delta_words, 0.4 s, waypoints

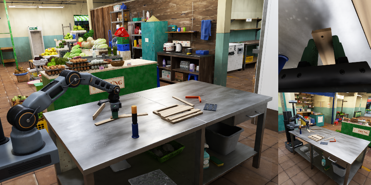R -193 580 1439, -1 100 -2, -21 2 98, 33. Base. Camera 1415, -1 28 96, 100 4 0

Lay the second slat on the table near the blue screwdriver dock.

R right 52 down 50 away 4 cw 14 tipright 1 close 32 B500500500
